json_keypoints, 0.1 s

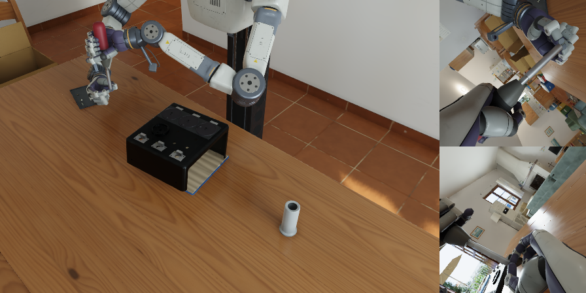R 543 -54 921, -15 97 18, 99 15 1, 0, tips 18 39 106, 20 51 108, 7 45 63, -10 43 56, -22 42 51. L 601 -70 1069, 99 -15 -6, 16 96 21, 0, tips 36 -59 105, 20 -34 73, 6 -34 73, -9 -29 71, -21 -27 70. Base. Camera 1078 919 1611, -55 -50 -66, -67 74 0
{"right": {"points": [560.7, -170.6, 900.1, 532.7, -55.4, 921.1, 552.4, -52.3, 921.2], "thumb": [18.5, 38.9, 106.2], "index": [19.7, 51.4, 107.7], "middle": [6.8, 44.9, 63.2], "ring": [-10.0, 42.8, 56.3], "little": [-21.9, 41.6, 50.8]}, "left": {"points": [482.2, -51.2, 1075.8, 602.2, -60.1, 1070.8, 598.9, -79.4, 1066.6], "thumb": [36.5, -59.0, 105.1], "index": [19.5, -34.0, 72.9], "middle": [5.7, -34.4, 73.5], "ring": [-8.9, -29.5, 71.3], "little": [-20.6, -27.2, 69.7]}, "base": [0.0, 0.0, 0.000]}

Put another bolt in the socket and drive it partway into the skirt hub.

{"right": {"points": [560.0, -170.5, 900.2, 532.1, -55.2, 920.8, 551.9, -52.2, 920.9], "thumb": [19.7, 43.0, 104.1], "index": [20.4, 47.4, 104.7], "middle": [6.8, 44.9, 63.1], "ring": [-10.1, 43.0, 56.2], "little": [-21.6, 41.6, 50.7]}, "left": {"points": [481.4, -52.0, 1081.5, 601.4, -60.8, 1076.8, 598.2, -80.1, 1072.7], "thumb": [34.7, -70.2, 98.9], "index": [20.6, -44.0, 56.9], "middle": [6.2, -42.7, 50.6], "ring": [-10.6, -41.6, 46.3], "little": [-22.6, -40.3, 44.7]}, "base": [0.0, 0.2, 0.000]}
